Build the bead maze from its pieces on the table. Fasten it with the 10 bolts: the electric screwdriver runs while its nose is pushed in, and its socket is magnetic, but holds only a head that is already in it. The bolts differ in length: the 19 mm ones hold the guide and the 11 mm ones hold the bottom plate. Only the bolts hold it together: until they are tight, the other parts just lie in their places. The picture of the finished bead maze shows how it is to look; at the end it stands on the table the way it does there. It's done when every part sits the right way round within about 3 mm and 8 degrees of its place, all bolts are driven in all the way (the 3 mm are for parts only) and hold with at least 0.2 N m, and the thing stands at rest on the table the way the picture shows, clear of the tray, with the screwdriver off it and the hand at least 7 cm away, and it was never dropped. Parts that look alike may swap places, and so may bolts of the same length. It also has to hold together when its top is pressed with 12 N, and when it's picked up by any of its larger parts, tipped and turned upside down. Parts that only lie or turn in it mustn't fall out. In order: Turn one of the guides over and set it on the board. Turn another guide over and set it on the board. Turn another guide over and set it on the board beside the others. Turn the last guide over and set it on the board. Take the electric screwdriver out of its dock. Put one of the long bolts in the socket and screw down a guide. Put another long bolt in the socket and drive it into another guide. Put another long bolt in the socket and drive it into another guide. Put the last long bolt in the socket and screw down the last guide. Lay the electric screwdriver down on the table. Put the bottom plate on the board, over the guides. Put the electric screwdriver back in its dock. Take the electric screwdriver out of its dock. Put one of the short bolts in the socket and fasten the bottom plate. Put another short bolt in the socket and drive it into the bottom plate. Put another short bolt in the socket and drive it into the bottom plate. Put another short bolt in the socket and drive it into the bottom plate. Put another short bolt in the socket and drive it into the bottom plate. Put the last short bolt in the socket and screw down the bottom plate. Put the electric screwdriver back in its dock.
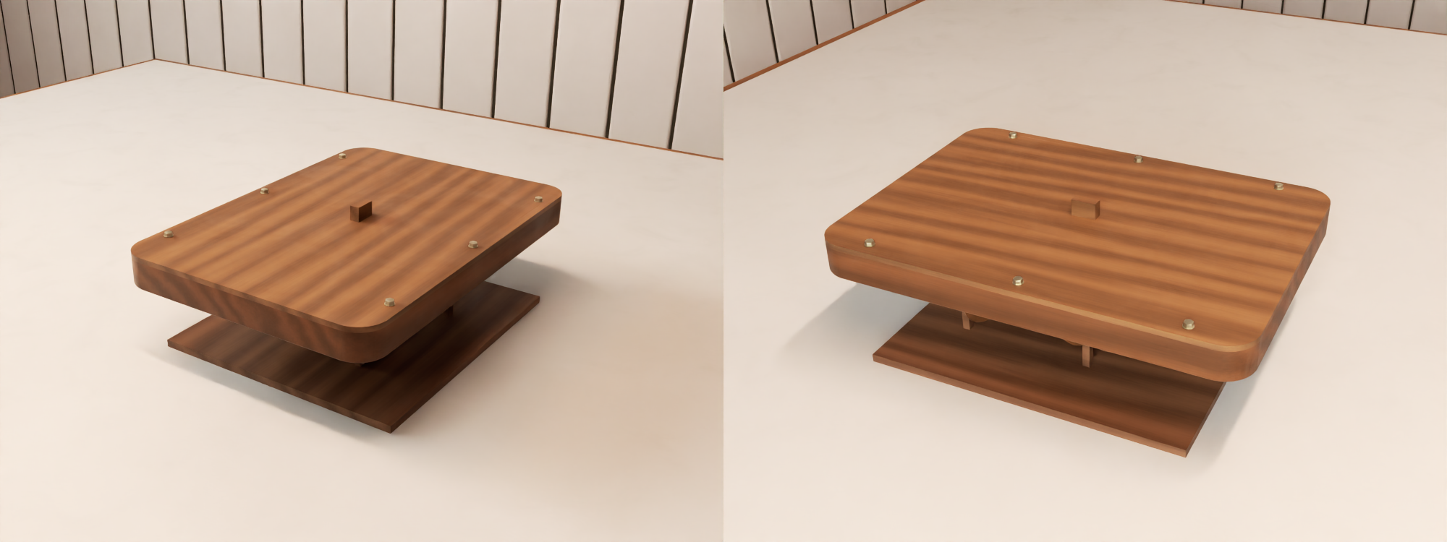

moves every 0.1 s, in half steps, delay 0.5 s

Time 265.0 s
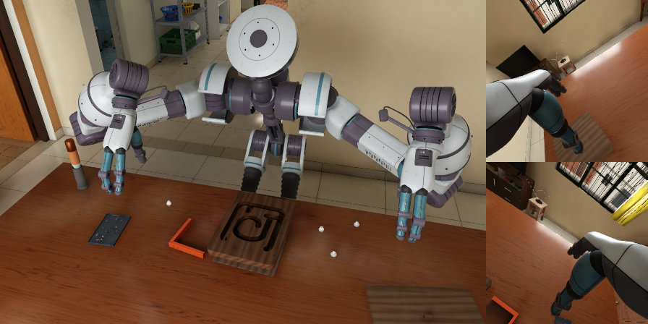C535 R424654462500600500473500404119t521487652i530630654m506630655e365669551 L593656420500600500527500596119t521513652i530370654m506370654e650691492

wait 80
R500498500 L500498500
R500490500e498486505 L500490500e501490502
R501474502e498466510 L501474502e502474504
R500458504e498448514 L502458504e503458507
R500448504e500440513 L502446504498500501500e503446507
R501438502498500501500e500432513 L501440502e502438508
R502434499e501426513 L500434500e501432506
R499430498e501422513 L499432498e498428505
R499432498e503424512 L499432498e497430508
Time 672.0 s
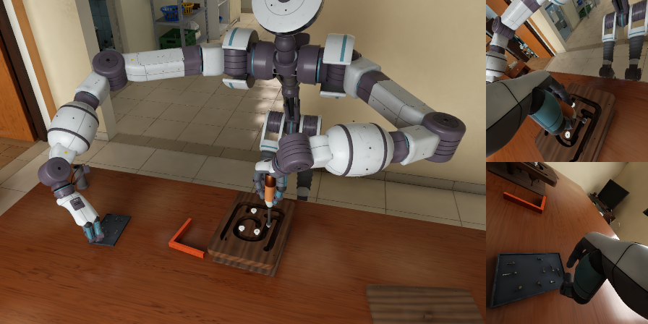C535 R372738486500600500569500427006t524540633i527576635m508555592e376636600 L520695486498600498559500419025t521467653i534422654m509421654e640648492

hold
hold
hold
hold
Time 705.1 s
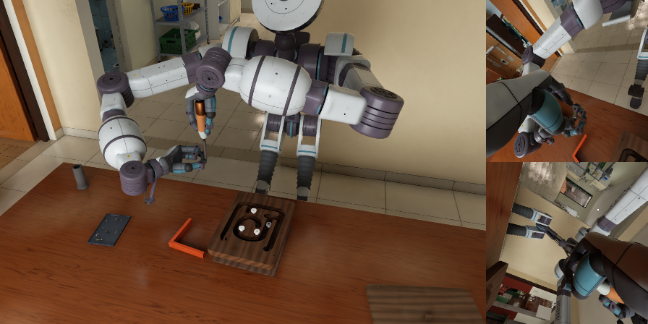C535 R469685523600504507493491599000t526550633i528566635m509555583e380653591 L468654523500600494562496422025t521468653i534423654m509422654e588623483

L500488500
L500480500
L501468502
L501464502
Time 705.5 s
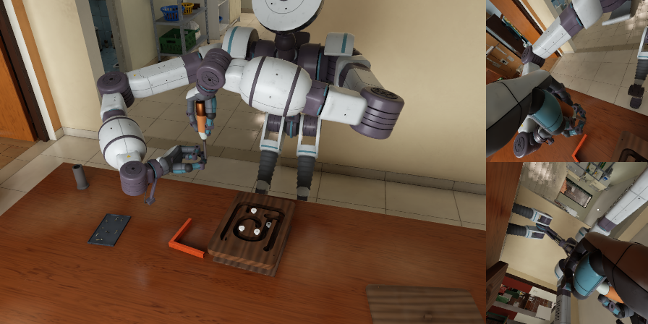C535 R469685523600504507493491599000t526550632i528566635m509555583e380653591 L468655523499600494562496422025t521468653i534423654m509422654e588623483

L501468502
L501478502
R500502500 L500488500
hold
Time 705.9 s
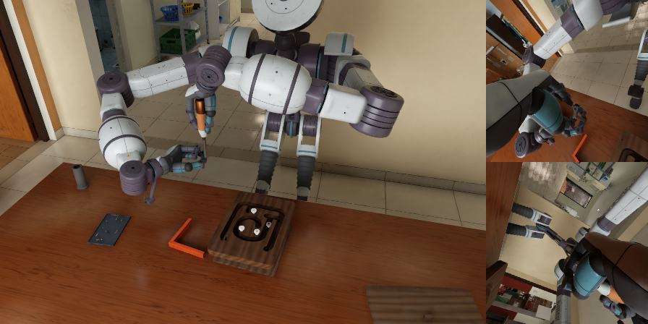C535 R469684523600504507493491599000t525550633i528566635m509555583e380652591 L468652523500600494562496422025t521468653i534423654m509422654e588622483

hold
hold
hold
hold
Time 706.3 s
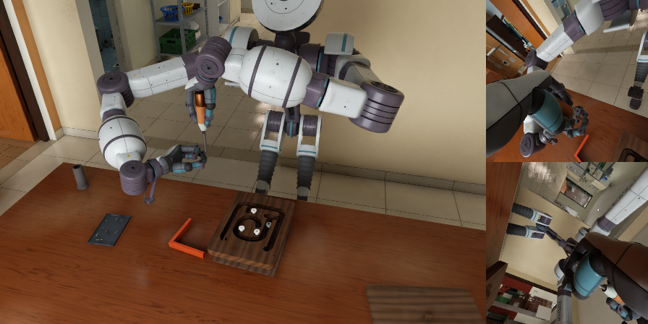C535 R469684523600504507493491599000t524550633i528566635m509555583e380652591 L468647523500600494562496422025t521468653i534423654m509422654e588619484

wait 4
L502494499
L503490496i498511497
R489500501 L508492483
R477502498 L514498469
R455510493495498504500 L525514451m499516493
R435516488492496511500 L535530437499500503500
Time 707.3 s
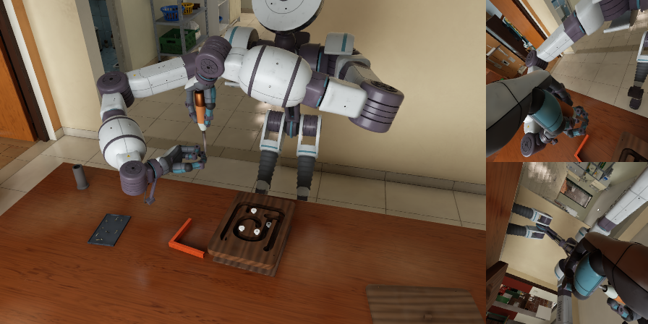C535 R469685523600504507493491599000t524550633i528566635m509555583e380653591 L468646523500600494562496422025t521468653i534423654m509422654e587619484

R420524480482494519500 L540544426
R415530474476490529500e500470487 L543548422
R420532471471486533500e502442475 L544548429
R427532472470486536500e503434474 L543546436499498498500
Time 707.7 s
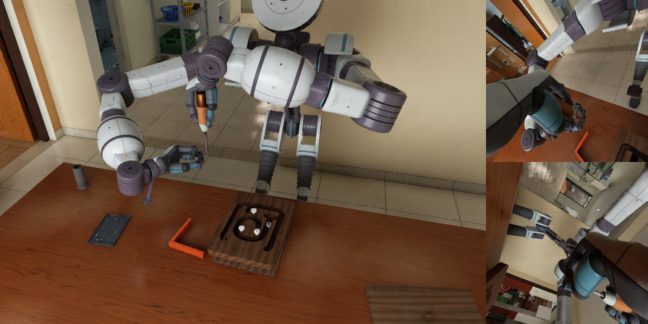C535 R466685522600504507493491599000t524550633i528566635m509555583e380653591 L470646519500600494562496422025t521467653i534423654m509422654e589619483

R428532474468484539500 L545544439
R423534472466482545500e505458487 L548546438
R418540472467478547500 L551554434
R415540469467476547500e504452489 L552554432499500498500
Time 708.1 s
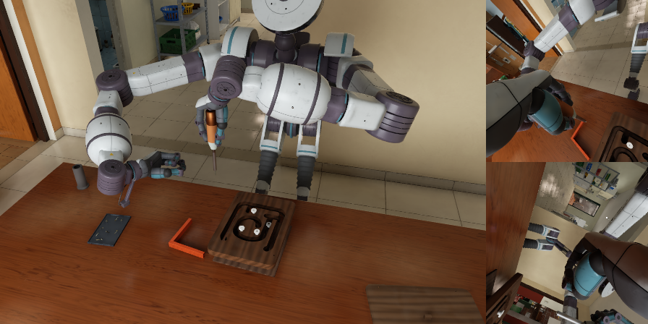C535 R449691518597520511489503599000t524550633i528566635m509555583e380650591 L478655504498600494562496422025t521467653i534423654m509422654e599626483

R415546474467476548500 L549558440
R414542472468474550500e500462500 L539550451
R416544475468474550500 L526542470499502498500
R417542475471472551500 L511538486
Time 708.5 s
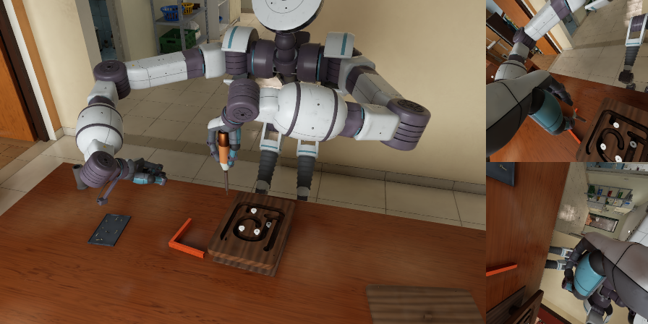C535 R433699513587547514474520595000t524550633i528566635m509555583e381640587 L488665491499600494563496422025t521467653i534423654m509422654e608633483

R416544475474472552500t500501499m500500501 L502530495
R417546475474470552500t500496500i499503500m500500504 L499520498
R420548475476470553500t500490500i499510500m500500507e498492505 L500512500
R425550477478470552500t500488501i498513501m500500504
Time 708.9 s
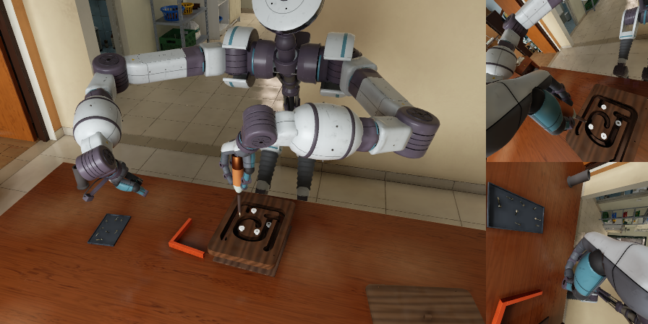C535 R415710507565574514451528583000t524550633i528566635m509555583e381633586 L497677479499600494562496422025t521467653i534423654m509422654e616639484

R434550478483474548500i499510500m500500503
R447550481486480540500m500500504
R465552486489486529500
R481550493492490517500m500500503
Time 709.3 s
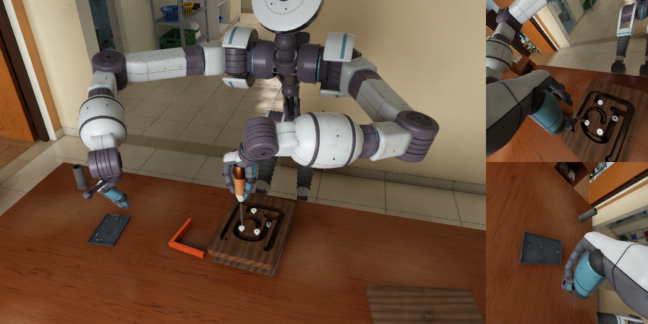C535 R396720502535593509427521566000t524549632i528567635m509554585e381631587 L497683478500600494562495422025t521467653i534423654m509422654e617643485

R495542498
R500530500
R502516499
hold
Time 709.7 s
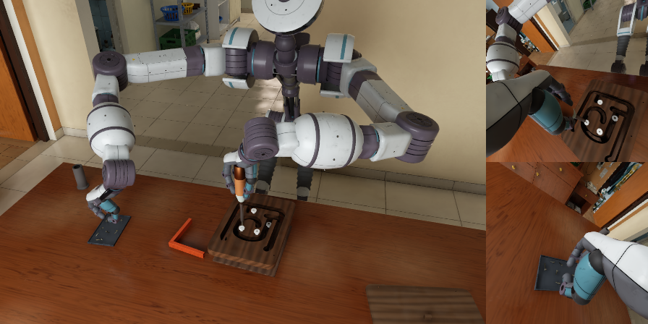C535 R383730497505600502414503551008t524538633i526579635m509554591e381632586 L498683478500600494562495422025t521467653i534423654m509422654e617643484

hold
R500500500
hold
hold
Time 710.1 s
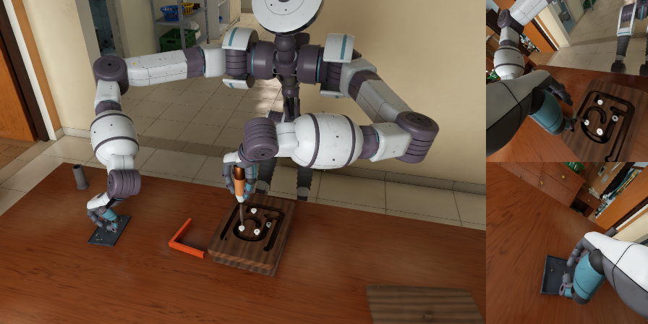C535 R381738497500600500413500549008t524538633i526579635m509554593e381635584 L497683478500600494562495422025t521467653i534423654m509422654e617643484

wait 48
L500498500
L499500498
L496502497
L497504499
L500504500
L502504499
L502502499
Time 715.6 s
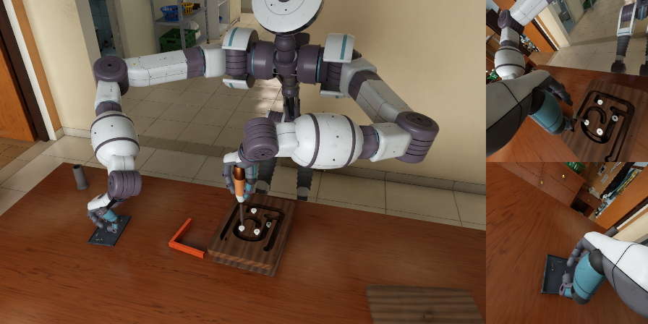C535 R381738497500600500413500549008t524538633i526579635m509554593e382636584 L497683478500600494562495422025t521467653i534423654m509422654e617643484

L501502502
L501502502
L500504500
L500504500
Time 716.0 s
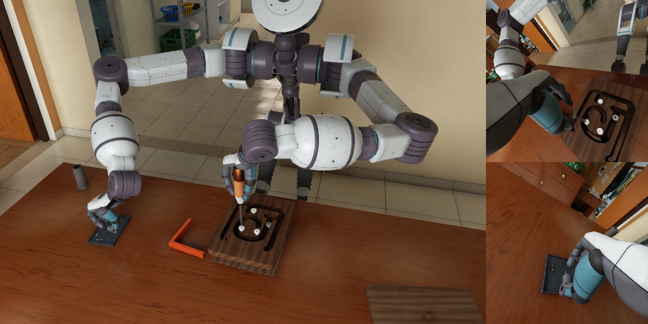C535 R381738497500600500413500549008t524538633i526579635m509554593e382636584 L497684477500600494562495422025t521467653i534423654m509422654e616644484

L500498500
hold
hold
hold
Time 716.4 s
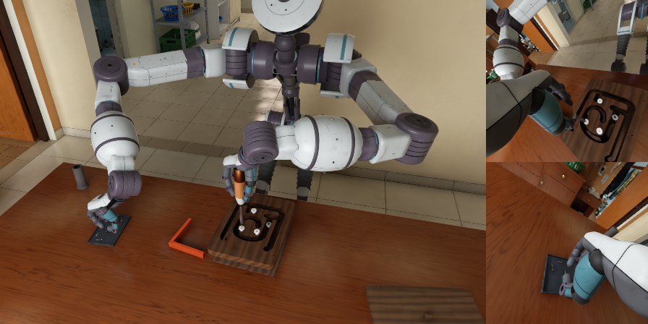C535 R381738497500600500413500549008t524538633i526579635m509554593e382636584 L497685477500600494562495422025t521467653i534423654m509422654e617644484

hold
hold
hold
hold
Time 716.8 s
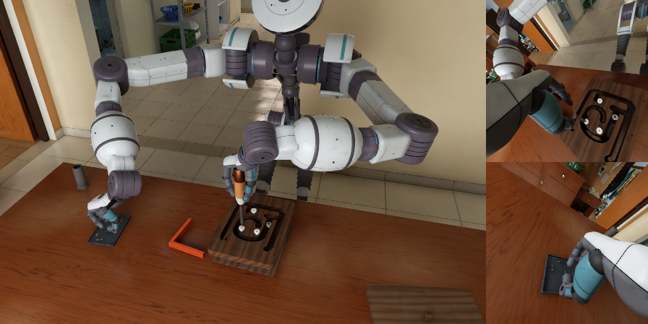C535 R381738497500600500413500549008t524538633i526579635m509554593e382636584 L497685477500600494562495422025t521467653i534423654m509422654e616644484

hold
hold
hold
hold
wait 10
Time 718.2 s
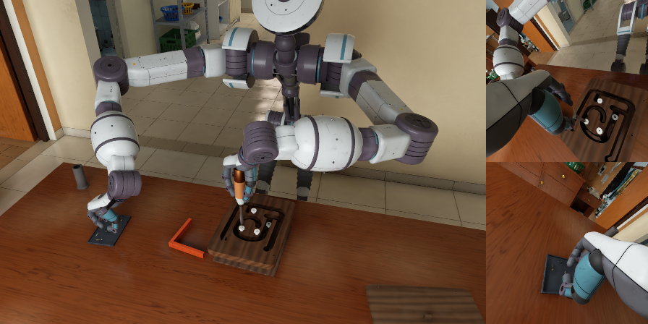C535 R381738497500600500413500549008t524538633i526579635m509554593e382636584 L497685477500600494562495422025t521467653i534423654m509422654e616644484

hold
hold
hold
hold
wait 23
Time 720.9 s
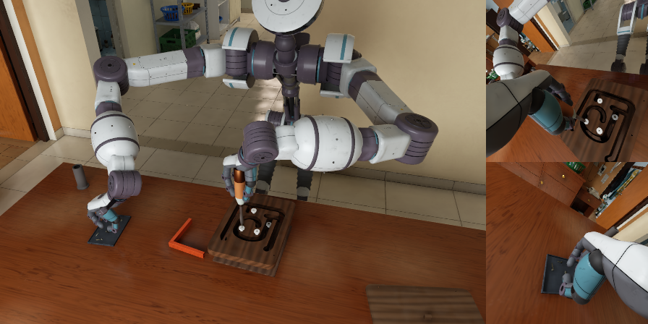C535 R381738497500600500413500549008t524538633i526579635m509554593e382636584 L497685477500600494562495422025t521467653i534423654m509422654e616644484

hold
hold
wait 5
L498498501
hold
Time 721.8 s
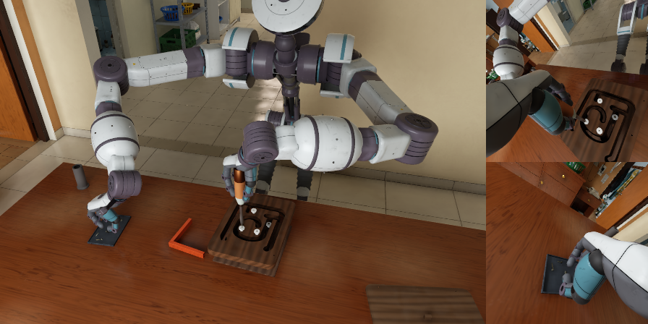C535 R381738497500600500413500549008t524538633i526579635m509554593e382636584 L497685477500600494562495422025t521467653i534423654m509422654e616644484

L496500502
hold
L497500499
hold
L501500502
hold
L503500501
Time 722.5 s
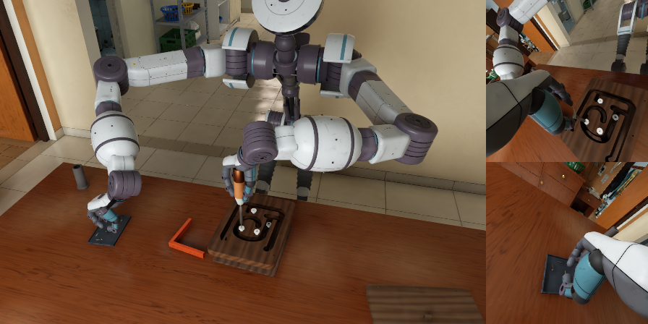C535 R381738497500600500413500549008t524538633i526579635m509554593e382636584 L497685477500600494562495422025t521467653i534423654m509422654e616645484

L502500499
hold
L500500500
hold
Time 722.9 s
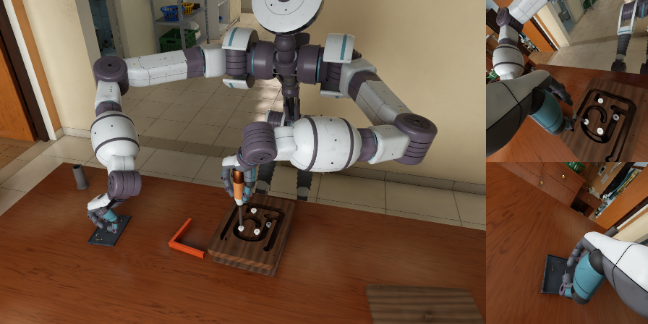C535 R381738497500600500413500549008t524538633i526579635m509554593e382636584 L497686477500600494562495422025t521467653i534423654m509422654e616645484

hold
hold
hold
Le496526502
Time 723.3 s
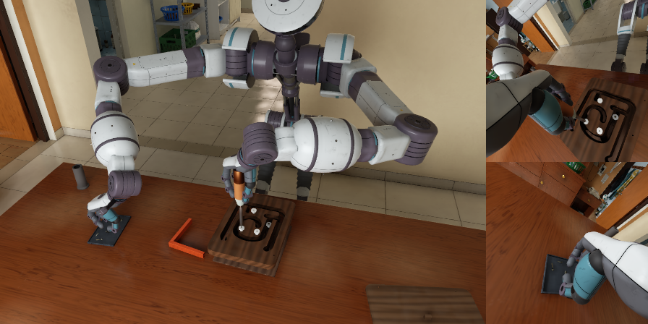C535 R381738497500600500413500549008t524538633i526579635m509554593e382636584 L497686477500600494562495422025t521467653i534423654m509422654e616645484

hold
L500502500
L500500500
L501504502
L501504502
L501504502
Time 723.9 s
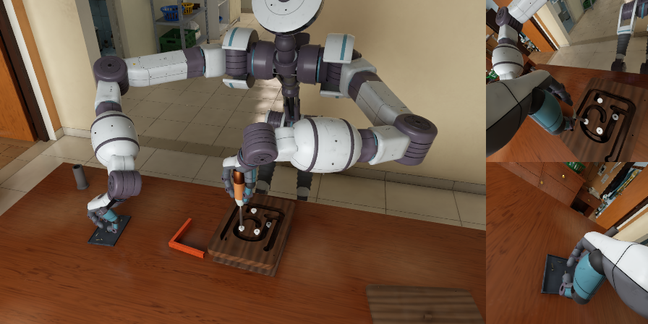C535 R381738497500600500413500549008t524538633i526579635m509554593e382636584 L497686477500600494562495422025t521467653i534423654m509422654e616647485

L500502500
L500504500
L500504500
L500498500
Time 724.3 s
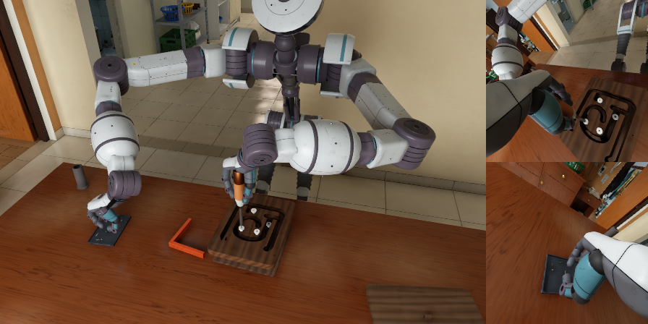C535 R381738497500600500413500549008t524538633i526579635m509554593e382636584 L497687477500600494562495422025t521467653i534423654m509422654e616649485

hold
hold
hold
hold
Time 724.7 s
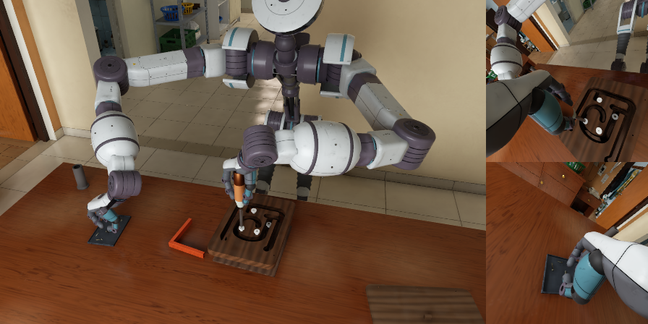C535 R381738497500600500413500549008t524538633i526579635m509554593e382636584 L497688477500600494562495422025t521467653i534423654m509422654e616649485

hold
hold
hold
hold
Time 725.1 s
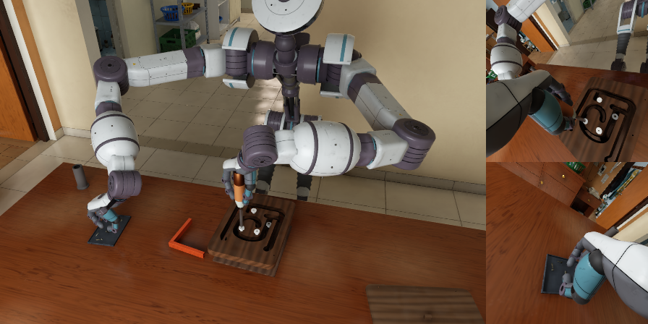C535 R381738497500600500413500549008t524538633i526579635m509554593e382636584 L497688477500600494562495422025t521467653i534423654m509422654e616649485

hold
L501496502
L500494500
L498494501501500502500
L494496501
L492498502
L492498502
L492498502i498512496
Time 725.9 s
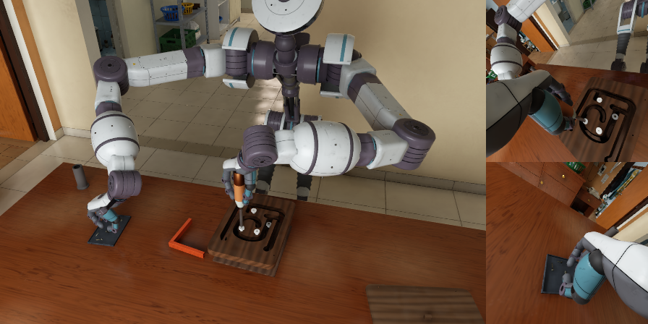C535 R381738497500600500413500549008t524538633i526579635m509554593e382636584 L497688477500600494562495422025t521467653i534423654m509422654e616649485

L492498502
L495502503
L495506503499500503500
L496508502
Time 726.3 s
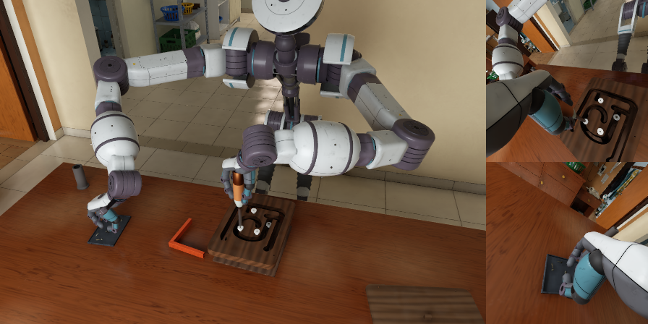C535 R381738497500600500413500549008t524538633i526579635m509554593e382636584 L496687478499600494562496422025t521467653i534423654m509422654e615649485

L496506500
L498506501
L498506501
L500508500
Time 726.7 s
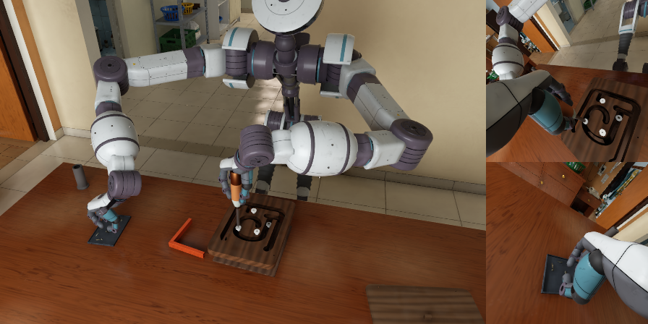C535 R381738497500600500413500549008t524538633i526579635m509554593e382636584 L494688478499600494562496422025t521467653i534423654m509422654e614649484

L500508500
L500508500
L497502499
L496500502
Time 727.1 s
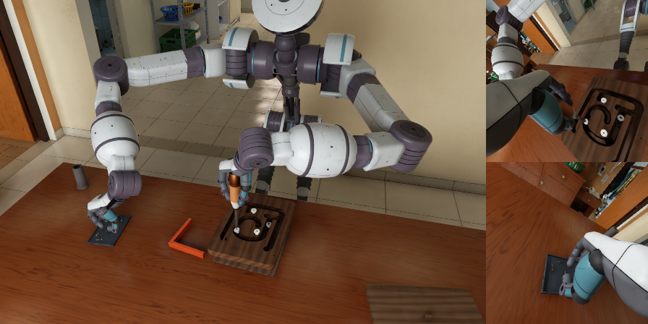C535 R381738497500600500413500549008t524538633i526579635m509554593e382636584 L494689478498600494562496422025t521467653i534423654m509422654e614651485

L496498502
L496498502
L496498500
hold
